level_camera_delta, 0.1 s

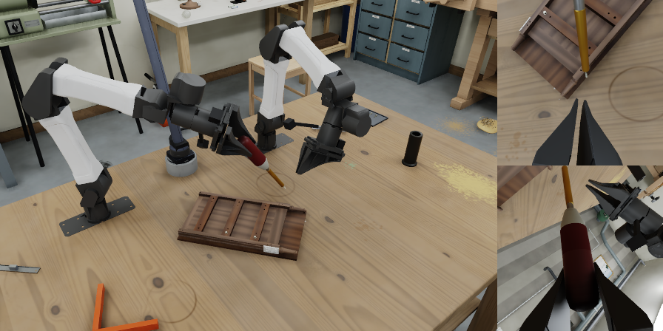R -8 551 859, 94 32 -13, 25 -40 88, 35. L 128 666 923, -34 88 -33, -27 25 93, 7. Camera 782, -1 58 82, 100 2 0

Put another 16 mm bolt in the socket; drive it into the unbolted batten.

R468497481488499519495 L474506474490527492500
